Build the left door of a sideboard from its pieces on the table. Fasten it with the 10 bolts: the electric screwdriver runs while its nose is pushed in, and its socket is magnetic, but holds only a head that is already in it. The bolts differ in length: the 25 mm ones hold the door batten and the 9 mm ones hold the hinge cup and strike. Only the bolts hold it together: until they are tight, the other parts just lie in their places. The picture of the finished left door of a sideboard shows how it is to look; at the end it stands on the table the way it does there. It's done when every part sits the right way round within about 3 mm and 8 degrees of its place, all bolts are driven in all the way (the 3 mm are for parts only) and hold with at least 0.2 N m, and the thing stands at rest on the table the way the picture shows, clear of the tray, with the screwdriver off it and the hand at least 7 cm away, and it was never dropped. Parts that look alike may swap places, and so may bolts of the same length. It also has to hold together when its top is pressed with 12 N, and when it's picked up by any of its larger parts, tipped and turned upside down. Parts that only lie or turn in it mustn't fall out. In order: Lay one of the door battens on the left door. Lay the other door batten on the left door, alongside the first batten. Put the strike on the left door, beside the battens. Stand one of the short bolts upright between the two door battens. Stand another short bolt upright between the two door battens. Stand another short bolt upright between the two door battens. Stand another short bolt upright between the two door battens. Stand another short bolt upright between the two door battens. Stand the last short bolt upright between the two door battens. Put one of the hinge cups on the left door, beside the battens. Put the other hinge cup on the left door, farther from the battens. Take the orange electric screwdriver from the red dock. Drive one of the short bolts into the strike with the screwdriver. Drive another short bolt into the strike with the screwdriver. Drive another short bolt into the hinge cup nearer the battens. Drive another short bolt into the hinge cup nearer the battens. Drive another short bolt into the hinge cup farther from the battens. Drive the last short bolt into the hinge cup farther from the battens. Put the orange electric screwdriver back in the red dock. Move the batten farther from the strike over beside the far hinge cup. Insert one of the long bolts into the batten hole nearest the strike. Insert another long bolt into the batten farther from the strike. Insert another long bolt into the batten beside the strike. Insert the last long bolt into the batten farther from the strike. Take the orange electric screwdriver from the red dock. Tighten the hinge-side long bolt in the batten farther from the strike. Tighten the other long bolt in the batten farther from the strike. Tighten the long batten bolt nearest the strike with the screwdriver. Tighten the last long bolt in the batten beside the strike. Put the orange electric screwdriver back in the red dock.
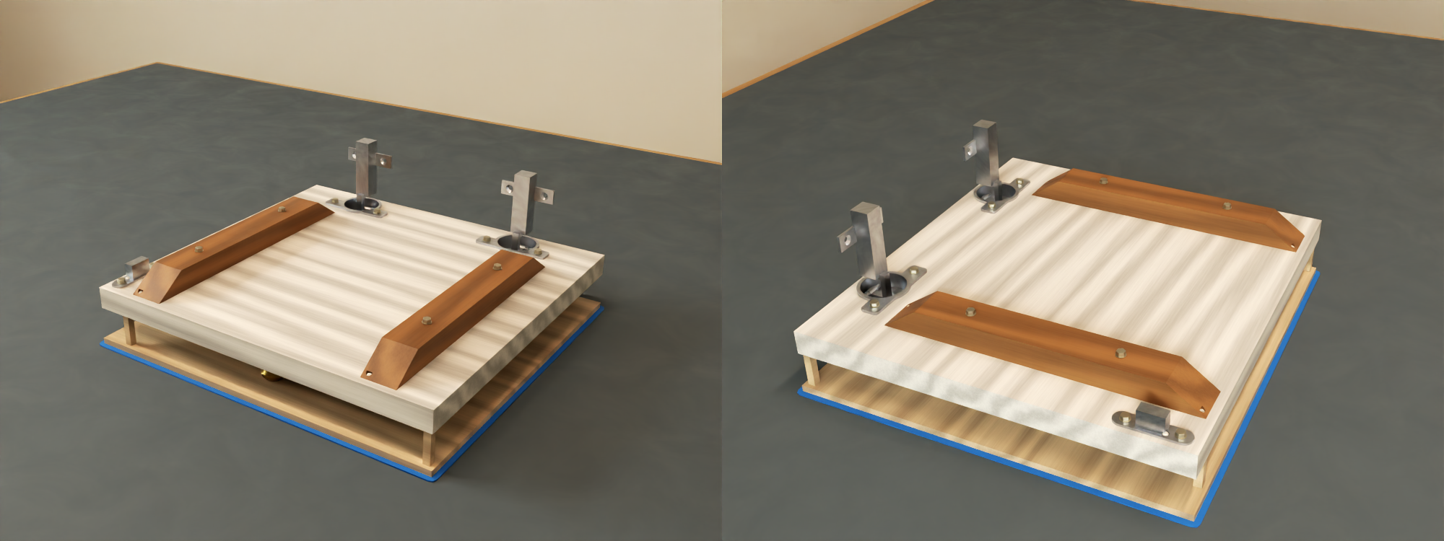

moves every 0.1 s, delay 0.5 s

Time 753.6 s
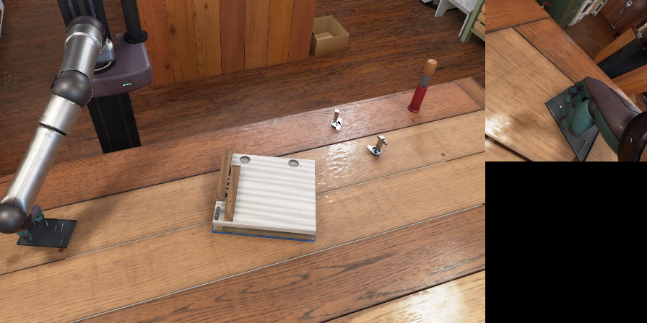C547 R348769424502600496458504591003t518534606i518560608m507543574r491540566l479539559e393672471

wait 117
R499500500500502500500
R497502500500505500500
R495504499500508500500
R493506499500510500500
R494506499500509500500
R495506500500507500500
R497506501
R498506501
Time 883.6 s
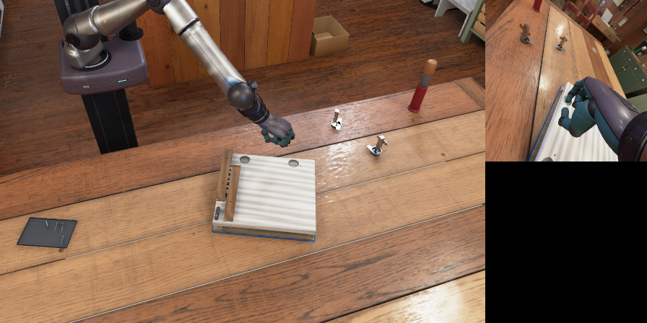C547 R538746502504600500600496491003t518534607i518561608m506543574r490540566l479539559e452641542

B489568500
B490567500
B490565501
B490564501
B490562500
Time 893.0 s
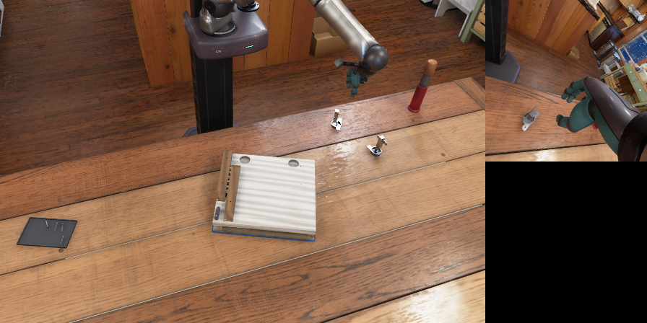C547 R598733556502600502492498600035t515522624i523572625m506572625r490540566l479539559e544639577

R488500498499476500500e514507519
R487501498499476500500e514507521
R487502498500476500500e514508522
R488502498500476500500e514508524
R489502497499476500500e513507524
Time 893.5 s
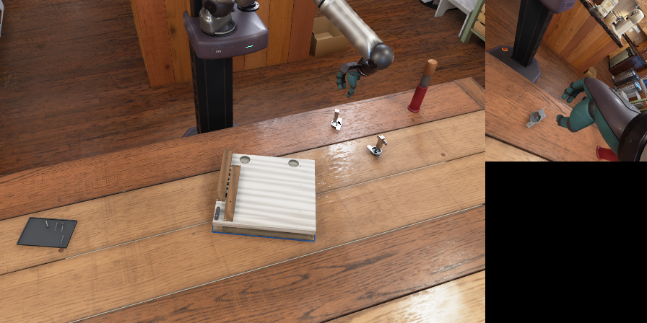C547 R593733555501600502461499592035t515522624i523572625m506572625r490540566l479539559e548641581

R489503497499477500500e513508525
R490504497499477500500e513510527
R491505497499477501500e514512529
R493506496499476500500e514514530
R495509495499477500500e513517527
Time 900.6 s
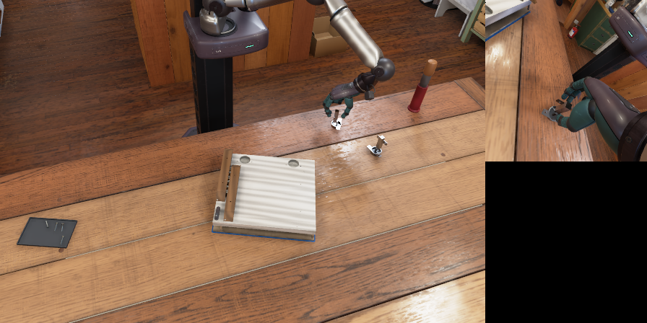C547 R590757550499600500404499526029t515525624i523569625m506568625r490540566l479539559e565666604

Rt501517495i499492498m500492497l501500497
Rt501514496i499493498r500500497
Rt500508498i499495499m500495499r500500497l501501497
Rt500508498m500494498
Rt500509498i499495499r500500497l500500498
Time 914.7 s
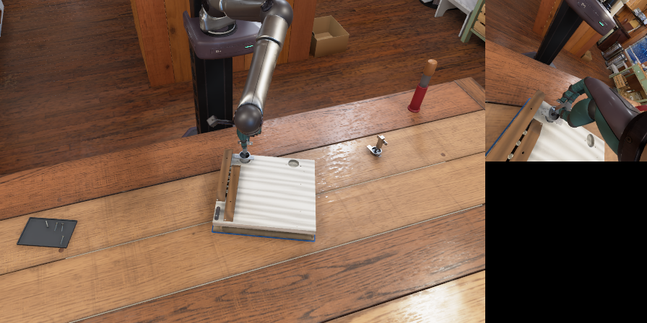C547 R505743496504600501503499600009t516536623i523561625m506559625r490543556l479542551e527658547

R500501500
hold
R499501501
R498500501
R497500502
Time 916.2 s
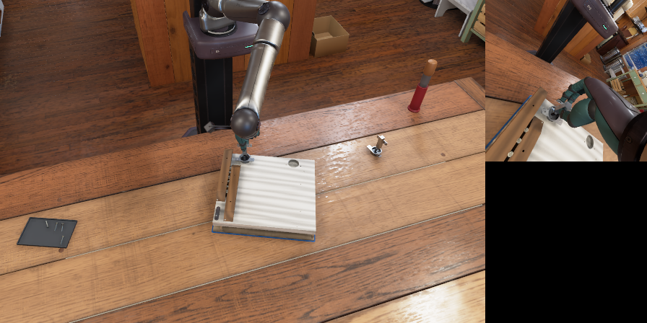C547 R505745496504600502500498600009t516536623i524561625m506559625r490543556l479542551e526660545

R499501501500505500500
R499500501500509500500
R499499501500511500500
R500499500500509499500
R499499500500506499500
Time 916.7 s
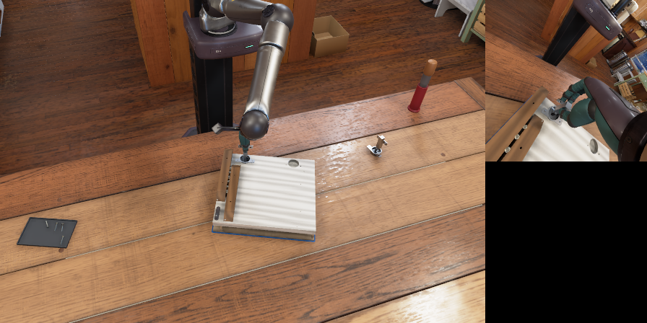C547 R506747495499600502495498600009t516536623i523561625m506559625r490543556l479542551e528663546

R499500500500501500500
R499500501500495500500
R499500501500492500500
R499500501500492500500
hold
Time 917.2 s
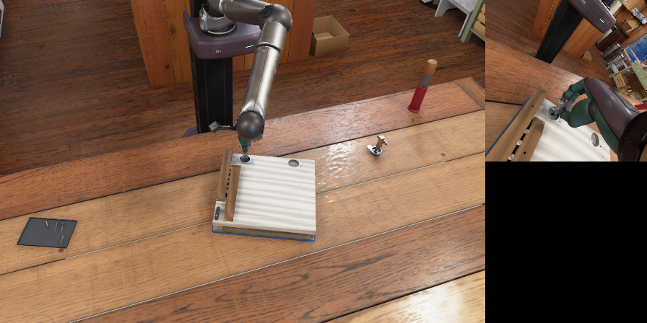C547 R506747495500600502507498600009t516536623i523561625m506559625r490543556l479542551e526662545

R499500501500499500500
R499500501499502500500
hold
hold
hold
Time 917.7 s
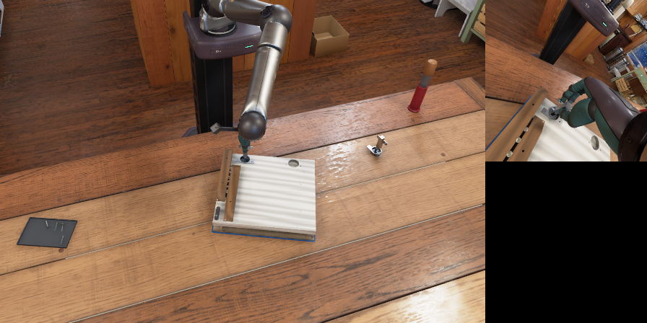C547 R506747495499600503499497600009t516536623i523561625m506559625r490543556l479542551e527663546

hold
hold
hold
hold
hold
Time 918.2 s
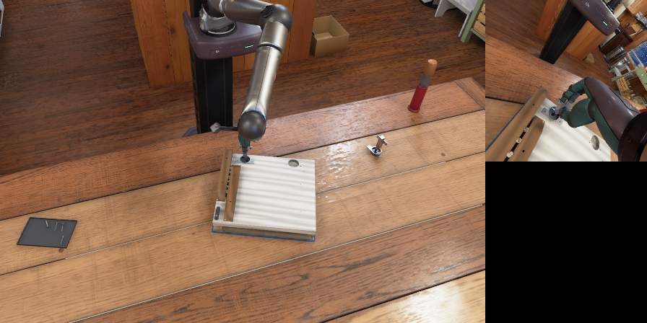C547 R506747495499600502501498600009t516536623i523561625m506559625r490543556l479542551e527663546

hold
hold
hold
hold
hold
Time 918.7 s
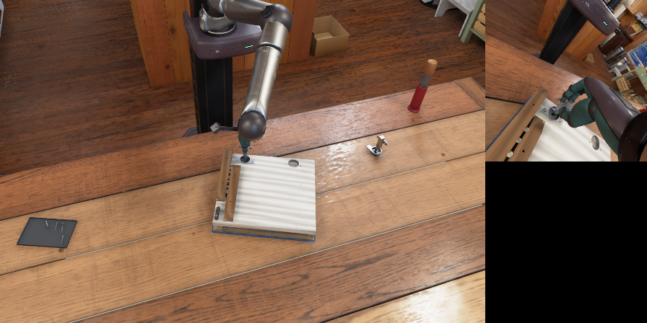C547 R506747495499600502501498600009t516536623i523561625m506559625r490543556l479542551e527663546

hold
hold
hold
hold
hold
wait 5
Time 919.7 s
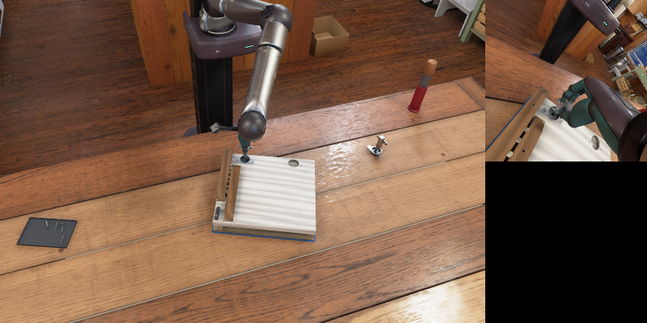C547 R506747495499600502501498600009t516536623i523561625m506559625r490543556l479542551e527663546

hold
Rt499513496
hold
hold
Ri500495498
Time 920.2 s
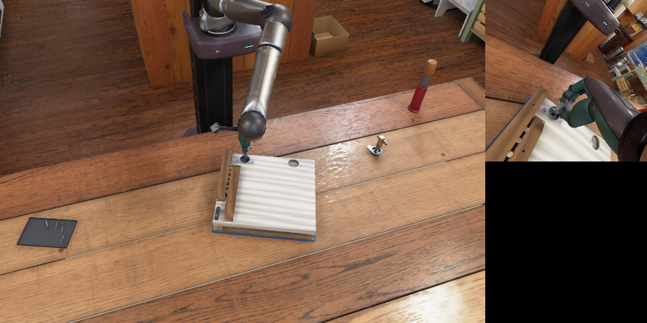C547 R506747495499600502501498600009t516536623i523561625m506559625r490543556l479542551e527663546

hold
hold
Ri499495499
hold
hold
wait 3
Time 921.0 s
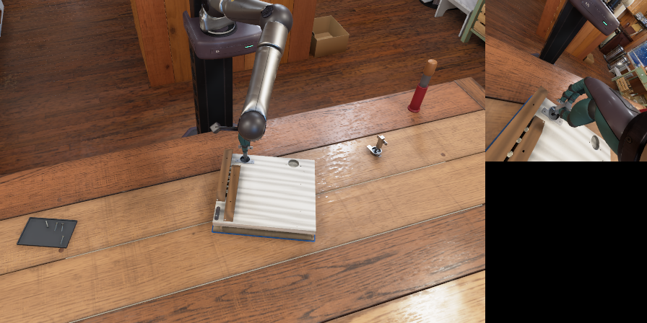C547 R506747495499600502501498600009t516536623i524561625m506559625r490543556l479542551e527663546

hold
hold
hold
hold
hold
hold
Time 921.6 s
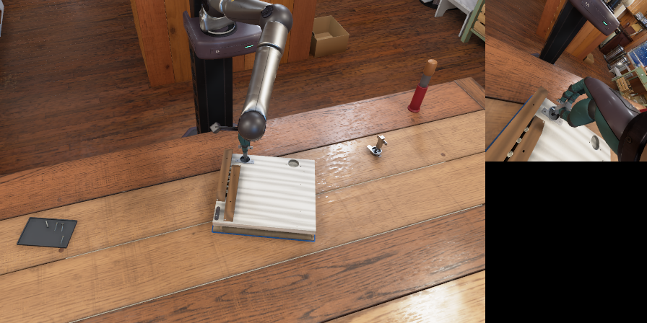C547 R506747495499600502501498600009t516536623i524561625m506559625r490543556l479542551e527663546

hold
hold
hold
hold
Rt499510497i500496499m500493497
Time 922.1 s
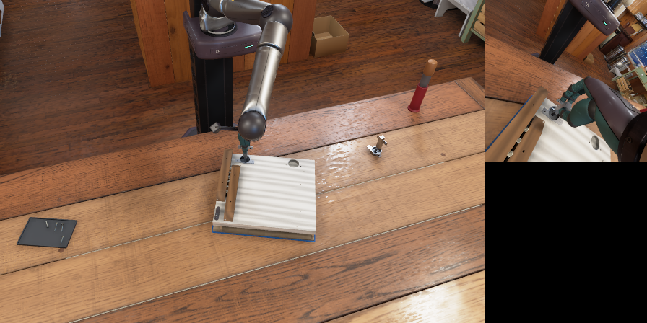C547 R506747495499600502501498600009t516536623i524561625m506559625r490543556l479542551e527663546

Rt500503499i500499500m500498499
Rt500499500i500501500m500501500
Rt500497500i500503500m500503500
Rt500495500i500505500m500505500
Rt499489500i500509500m500511500r500498503l500500503
Ri500507500m500508501l500499503
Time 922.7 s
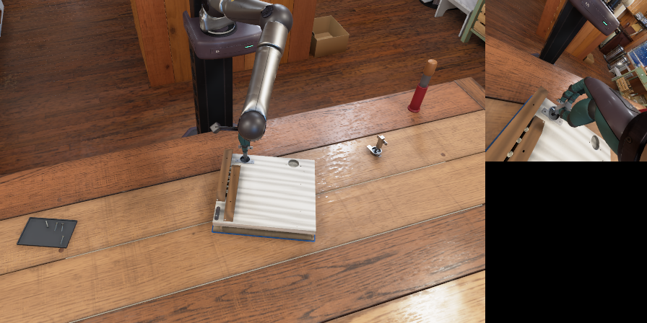C547 R506747495499600502501498600012t516535624i524562626m506560625r490543556l479542551e527663546

Rt499494501i500504500r500498507l501498506
Rt500498501m500501500r500500504l500499504
Rr500500503l500500503
Rr500500502l500500502
Rr500500502
Rr500500502
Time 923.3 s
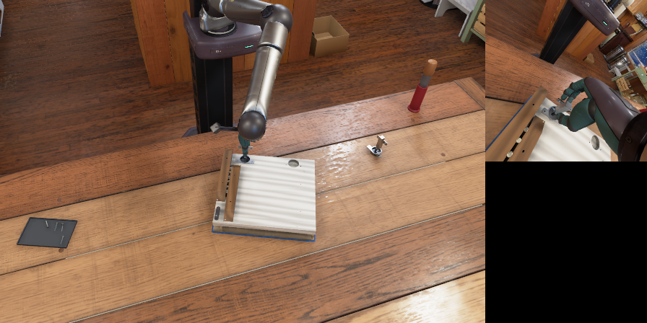C547 R506747495499600502501498600032t515524624i524571626m506570626r490541561l479540556e527663546

R499494501r500500502l500500501
R499487501
R499477500r500499501l500499501
R499470500
R499468500
R500472501
R500482501
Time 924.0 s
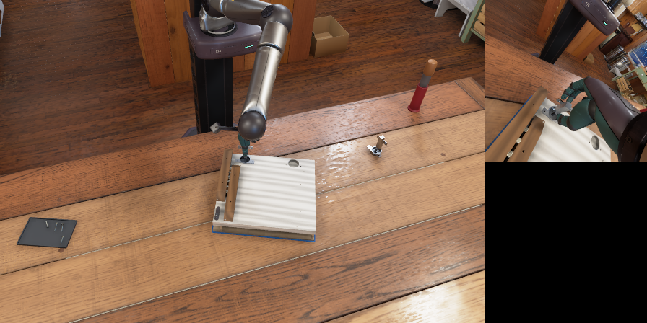C547 R506746495499600502501498600032t515524625i524571626m506570625r490541565l479540559e527662546

hold
hold
hold
hold
hold
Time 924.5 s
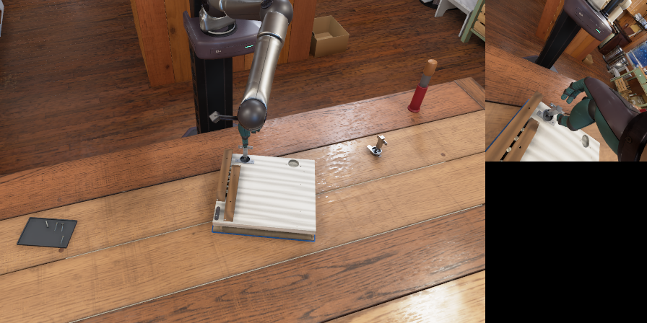C547 R506735495499600502501498600032t515524625i524571626m506570625r490540566l478539560e527656548

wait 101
R499496501
R499492501
R499489501
R499489501
R499492501
hold
hold
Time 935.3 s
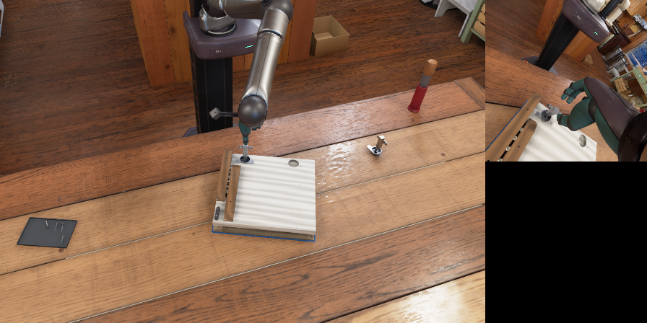C547 R506732495499600502501498600032t515524625i524571626m506570625r490540566l478539560e527655548

hold
hold
hold
hold
hold
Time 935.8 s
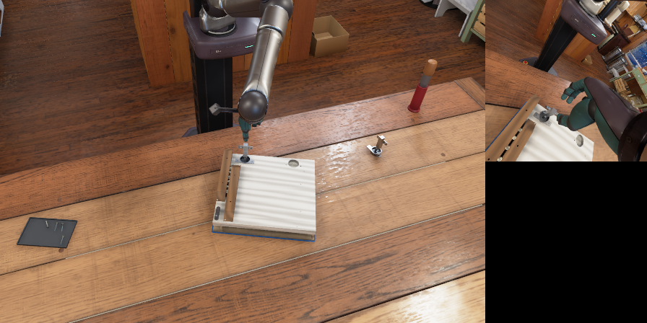C547 R506730495499600502501498600032t515524625i524571626m506570625r490540566l478539560e527653549

B501500500
B509498500
B522494500
R499501498 B537490500
B546487500
B547487500
B541489500
B529492500
B513496500
hold
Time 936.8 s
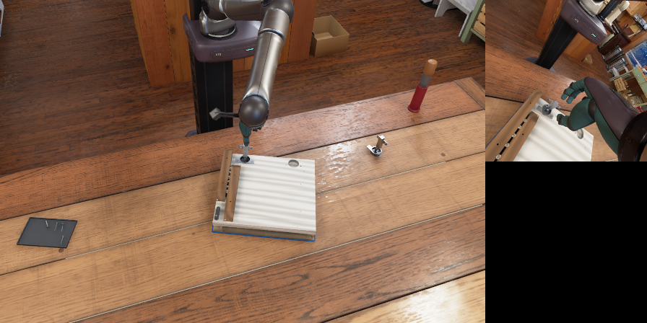C547 R507730481499600502501498600032t515524625i524571626m506570625r490540566l478539560e527654534

hold
hold
hold
hold
hold
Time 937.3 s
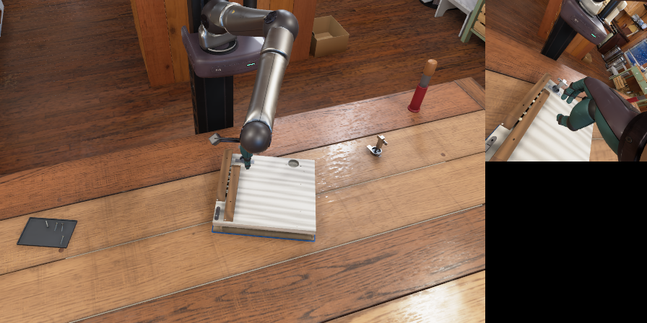C547 R507730468499600502501498600032t515524625i524571626m506570625r490540566l478539560e528653522

hold
R499499501
hold
hold
hold
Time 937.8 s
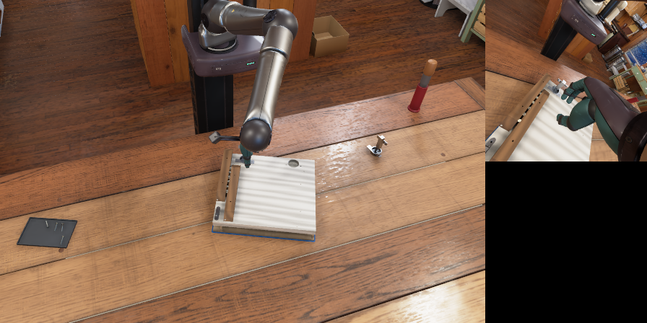C547 R507730468499600502501498600032t515524625i524571626m506570625r490540566l478539560e528654521

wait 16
R500498501
R503494500499500500500
R510492500498502500500t500499500
R525497500495504501500
R540506500492507501500
R554513501491509501500
R561515502491511500500m500501500
R565514505491513500500
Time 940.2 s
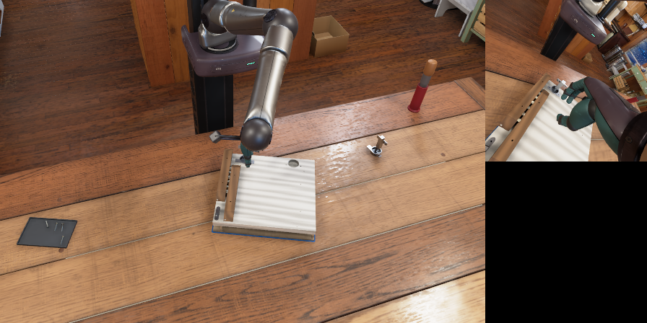C547 R509729468499600501501499600032t515524625i524571626m506570625r490540566l478539560e529653522

R566513508492513499500
R566512512493514499500
R565512515494514498500
R565512518495515497500
R564511520497515496500
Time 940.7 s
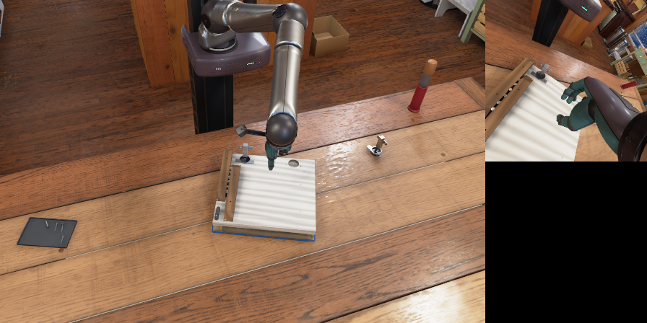C547 R531733468497599489515511598033t515523625i524571626m506571625r490540566l478539560e537652529

R563508523498516496500
R561506525499516496500
R560504528500516496500
R559503530501516496500
R559503532502516496500
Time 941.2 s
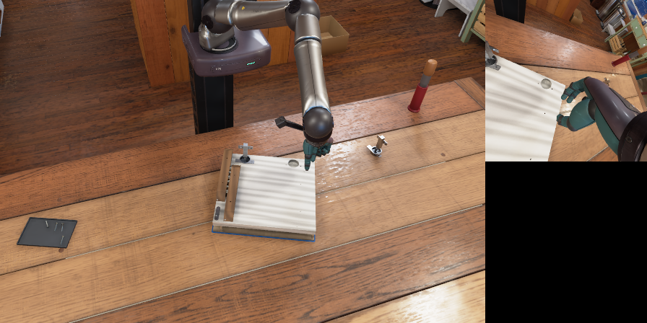C547 R560739474496598481536519591033t515523625i524571626m506571625r490540566l478539560e546653539

R559503535503516496500
R557502536504517496500
R555501538505517495500
R553501540506517496500
R550500542507516496500
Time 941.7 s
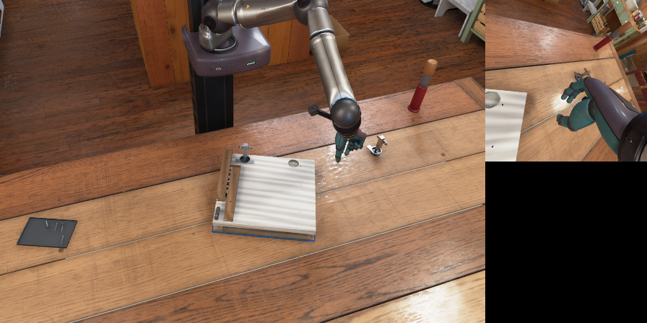C547 R587741486496598483558516580033t515523625i524571626m506571625r490540566l478539560e553653549

R545500542507515497500
R538499539507513497500
R527502531506510498500
R517506521504507499500
R508511512
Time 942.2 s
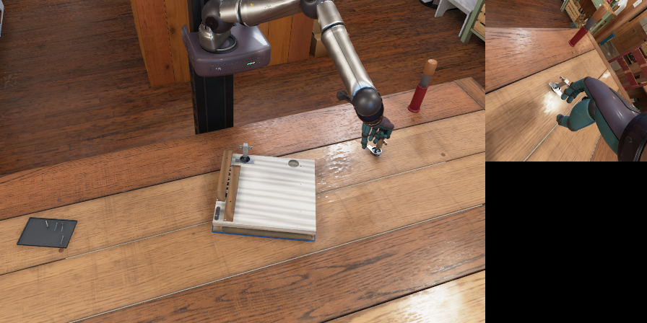C547 R611743503498600491577507564033t515523625i524571626m506571625r490540566l478539560e558653559

R502513505
hold
R499504501
hold
hold
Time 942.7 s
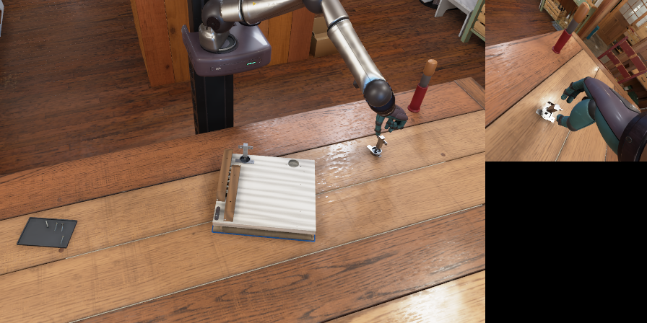C547 R623745516499600499585501552033t515523625i524571626m506571625r490540566l478539560e560653566

hold
hold
hold
hold
hold
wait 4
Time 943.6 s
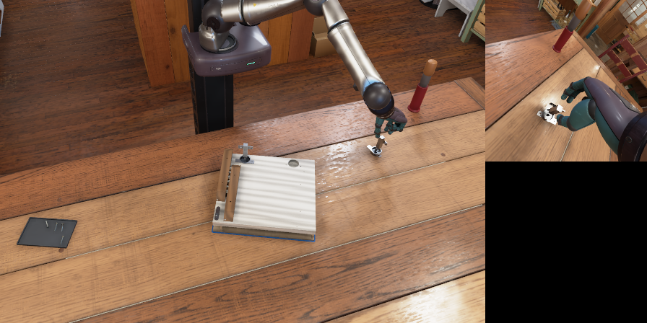C547 R623747516499600499585501552033t515523625i524571626m506571625r490540566l478539560e561654566

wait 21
R499500500
R500504501501500499500
R501509501
R500512501
R499513500
R499513500
R499514500
R499513501
R499512501
R499508501
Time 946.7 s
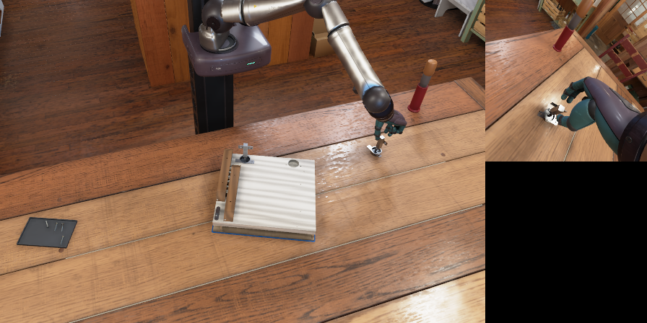C547 R624751517500600500585500552033t515523625i524571626m506571625r490540566l478539560e561657564

hold
hold
hold
hold
hold
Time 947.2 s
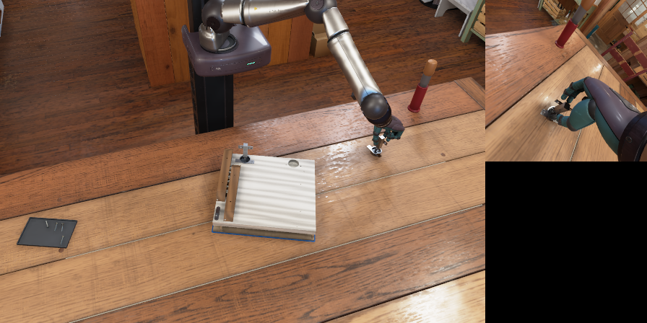C547 R624757516500600500585500552033t515523625i524571626m506571625r490540566l478539560e562660563

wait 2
Rt500506500i500494500m500495500
hold
Rm500495500
Rm500499500
Rt501507498i499496499m500497499r500500499l500500499
Rt501513496i499493498m500495498r500500497l501500497
Rt501517495i499491498m500492498
Ri499494498m500494498r500500497l501501497
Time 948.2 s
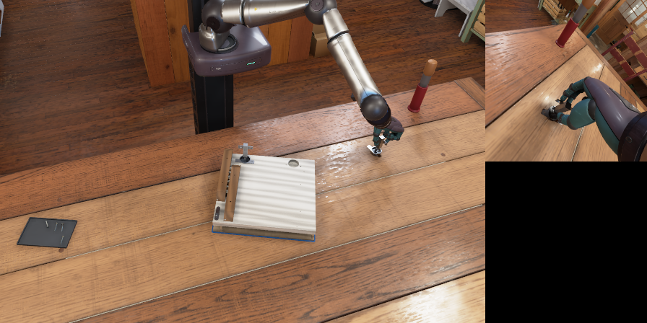C547 R624757516500600500585500552022t515529625i524565626m506566625r490540566l478539560e562661563

Ri499493498r500500497l501501497
Rt501511497i499492498m500494498
Rr500500497l500500498
Rt502512496r500501497l500500498
Rt502513496i499492498m499494498l500500498
R499496501r500501498l500501498
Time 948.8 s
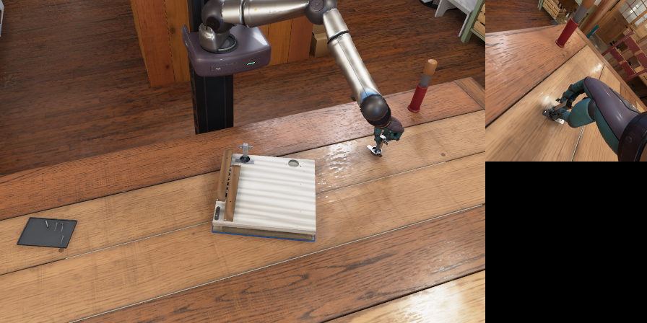C547 R624757516500600500585500552010t515537623i523561625m506562624r490540562l479539556e562661563

R499491501r500501498
R498485500t502514495i499492497
R498482500r499501499l500501499
R498486500r499501499
hold
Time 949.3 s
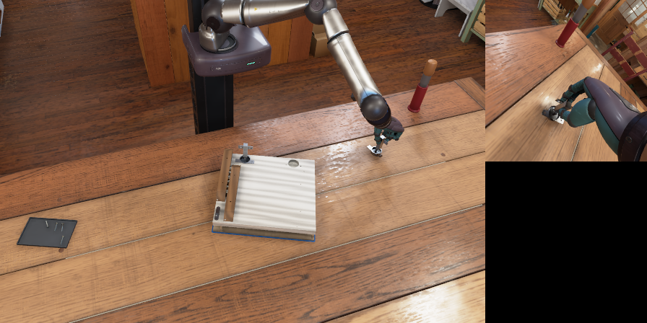C547 R624757516500600500585500552009t515536623i523560625m506561624r490541558l479540553e562660563

R499497500r500501499
hold
hold
hold
hold
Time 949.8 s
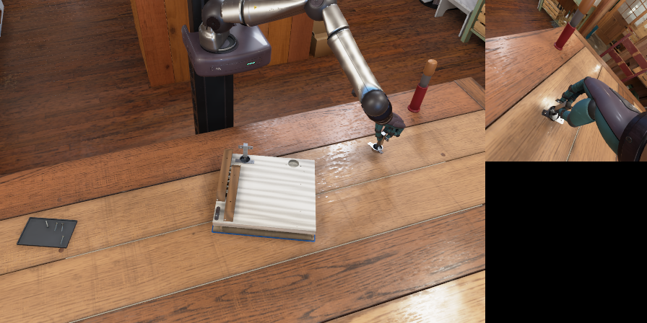C547 R623752516500600500585500552009t515536623i524559625m506561624r490542556l478541551e561657564

hold
hold
Ri498492497
hold
hold
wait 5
